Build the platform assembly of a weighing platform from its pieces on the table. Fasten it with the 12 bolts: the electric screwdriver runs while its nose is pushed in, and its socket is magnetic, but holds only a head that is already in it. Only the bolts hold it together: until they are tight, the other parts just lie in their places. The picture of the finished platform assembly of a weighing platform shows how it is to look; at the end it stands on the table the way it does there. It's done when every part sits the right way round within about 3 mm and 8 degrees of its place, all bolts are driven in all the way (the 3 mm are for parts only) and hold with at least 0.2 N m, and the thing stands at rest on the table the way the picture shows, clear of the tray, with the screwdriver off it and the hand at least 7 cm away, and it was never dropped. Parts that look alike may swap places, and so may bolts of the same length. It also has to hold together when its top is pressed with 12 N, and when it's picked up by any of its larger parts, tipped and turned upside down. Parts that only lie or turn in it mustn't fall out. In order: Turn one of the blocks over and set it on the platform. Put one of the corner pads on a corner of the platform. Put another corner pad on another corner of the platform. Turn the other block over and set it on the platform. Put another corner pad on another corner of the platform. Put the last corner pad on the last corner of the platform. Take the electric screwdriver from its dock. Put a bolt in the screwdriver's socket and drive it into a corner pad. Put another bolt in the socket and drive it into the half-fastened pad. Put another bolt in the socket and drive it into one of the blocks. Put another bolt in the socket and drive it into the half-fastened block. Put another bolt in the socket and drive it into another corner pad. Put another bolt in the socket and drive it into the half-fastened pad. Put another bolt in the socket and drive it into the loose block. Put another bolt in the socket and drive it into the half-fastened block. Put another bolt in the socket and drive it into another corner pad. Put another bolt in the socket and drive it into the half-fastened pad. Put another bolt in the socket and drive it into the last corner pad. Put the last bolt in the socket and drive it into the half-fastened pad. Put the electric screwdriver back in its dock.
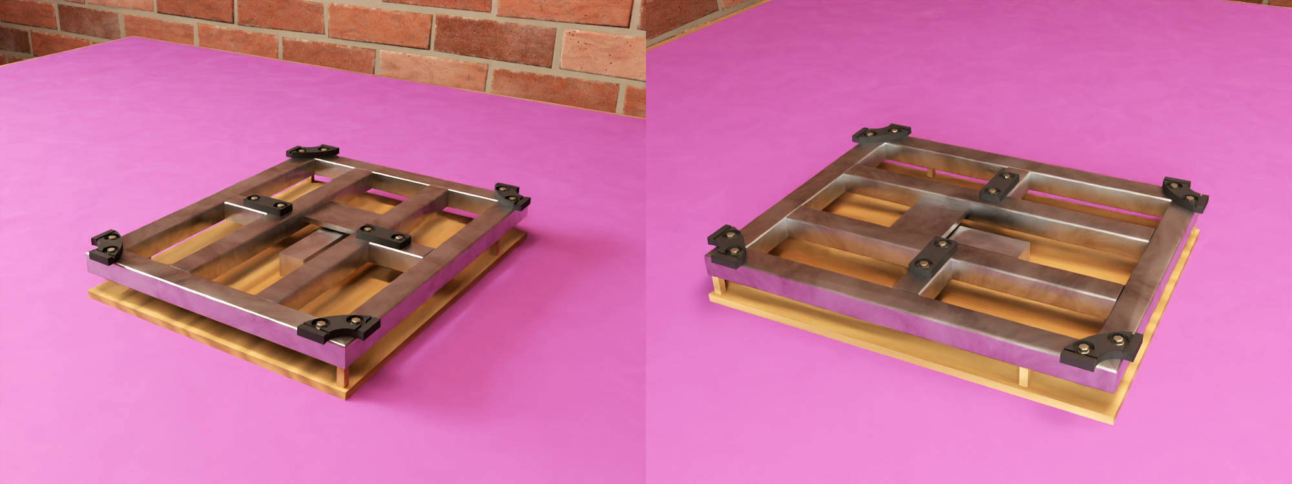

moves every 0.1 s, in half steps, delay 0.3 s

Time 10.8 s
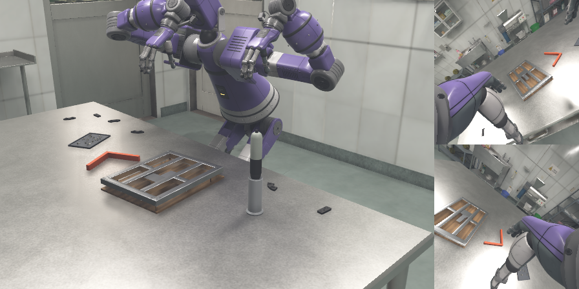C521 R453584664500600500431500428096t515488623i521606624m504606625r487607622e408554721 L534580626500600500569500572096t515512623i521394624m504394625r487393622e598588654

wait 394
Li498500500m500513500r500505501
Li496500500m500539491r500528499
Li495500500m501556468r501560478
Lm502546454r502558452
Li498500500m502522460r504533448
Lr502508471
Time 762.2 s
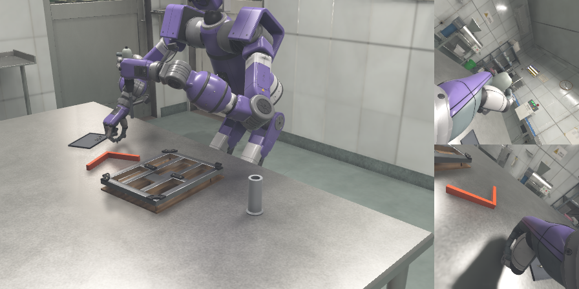C521 R407658678501600500430500428000t517540606i519551608m506543570r490541562e413614772 L426571637447495585585503553000t535435603i520461567m505462566r490465560e535613624

R498476500 Li501492491
R502466498t500500499i500500499m500501501
R504464498t500497500i499504500m500500502r500500502
R502468498t500495500i499507500r500500503
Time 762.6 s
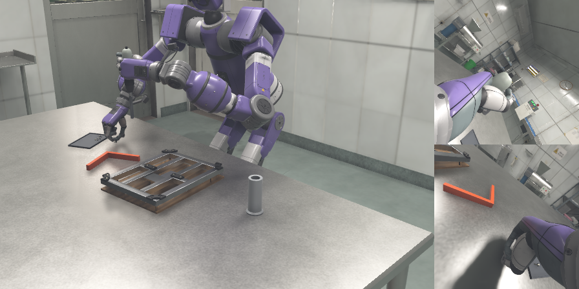C521 R405658679501600500430500428000t517540606i519551608m506543570r490541562e413612773 L426571637447495585585503553000t535435603i520461567m505462566r490465560e535613624

R502474498t500495501i499507501m500500502r500500503
R502486500t500497500m500500502
R502494500 Li500492491
hold
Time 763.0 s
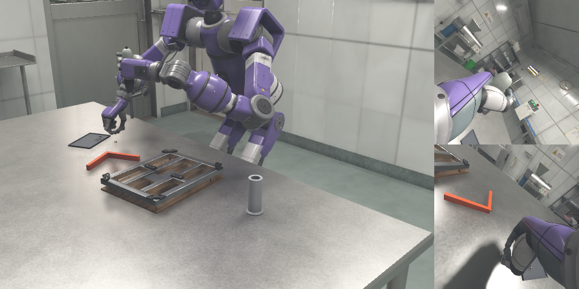C521 R406650679500600500430500428000t517538606i519555607m506543572r490541564e411611772 L426571637448495585585503553000t535435603i520461567m505462566r490465560e535613624

hold
hold
hold
hold
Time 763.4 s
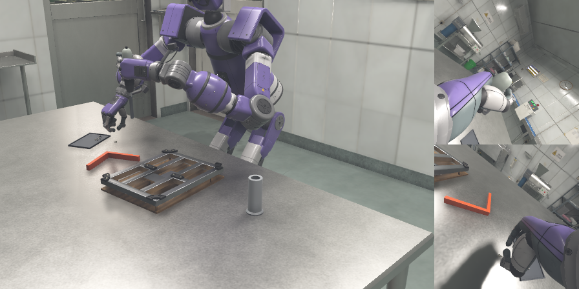C521 R406648679500600500430500428001t517535606i518559608m506543574r490541566e410610771 L426571637448495585585503553000t535435603i520461567m505462566r490465560e535613624

Li501492491
hold
hold
hold
Li502492491
hold
hold
hold
hold
hold
hold
hold
hold
Li501492491
hold
hold
hold
hold
hold
hold
Li500492491
hold
hold
hold
hold
hold
hold
Li501492490
hold
hold
Li502492491
hold
hold
hold
hold
hold
hold
Li501492491
hold
hold
hold
hold
hold
hold
Lr499490493
hold
hold
hold
Li500492491
hold
Lm501491493
hold
Li501492491
hold
hold
Lm500491492
hold
hold
Lm499491492
hold
Li502492491
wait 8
Li501492490
hold
Lm501491493
hold
hold
hold
hold
hold
Li500492491m499491492
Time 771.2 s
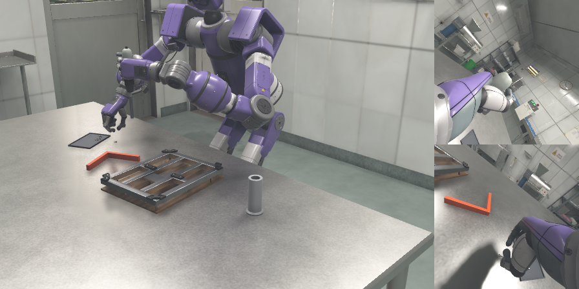C521 R406648679500600500430500428001t517535606i518559608m506543574r490541566e410610771 L426571637448495585585503553000t535435603i520461567m505462566r490465561e535613624

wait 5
Li501492491
hold
hold
hold
Li502492491
Lm501491492
hold
hold
hold
hold
Lr500491492
hold
Lm499491492
hold
Li500492491
R498502502500498498500 Lr499490493
R490504506496494494500
R482506510490488488500
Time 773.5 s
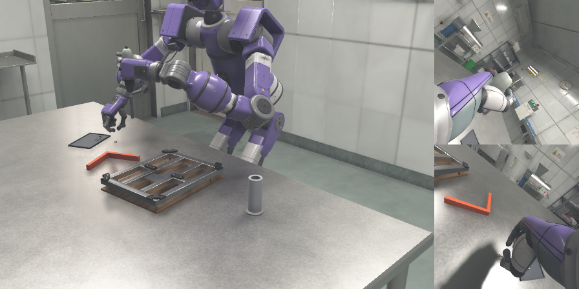C521 R406648679500600500430500428001t517535606i518559608m506543574r490541566e410610771 L426571637448495585585503553000t535435603i520461567m505462566r491465560e535613624

R480514514484478480500
R480522514480472474500
R486522508482478476500 Lr499491493
R490522504486484482500
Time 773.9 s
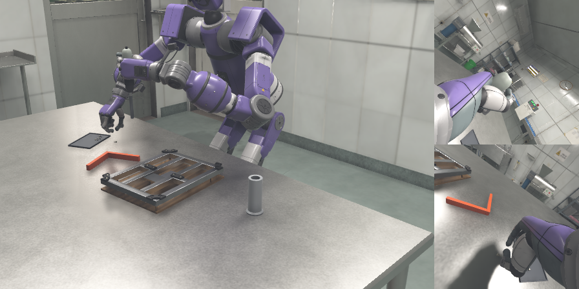C521 R404650680507600495436501423001t517535606i518559608m506543574r490541566e410608775 L426571637448495585585503553000t535435603i520461567m505462566r491465560e535613624

R494524502
R498522502 Li501492490
hold
hold
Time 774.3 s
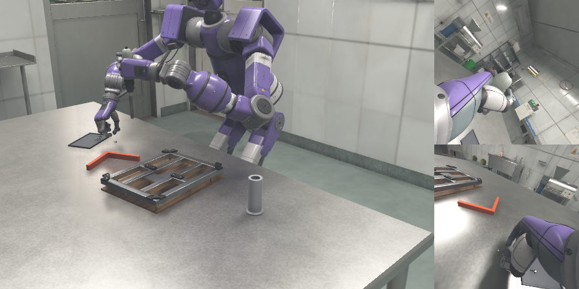C521 R402654681523596487448500415001t517535606i518559608m506543574r490541566e409601784 L426571637447495585585503553000t535435603i520461567m505462566r491465560e535613624

R500500500 Lm501491493r499490493
Li502492491
hold
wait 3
Lm499491493
